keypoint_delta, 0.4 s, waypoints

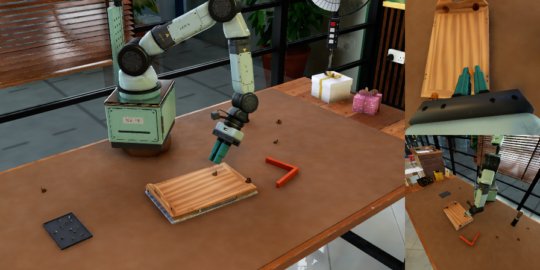R 27 800 1408, -48 78 -40, -65 0 76, 13. Camera 875, -1 45 89, 100 2 0

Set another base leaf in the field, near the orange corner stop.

R464482504576532520561532501
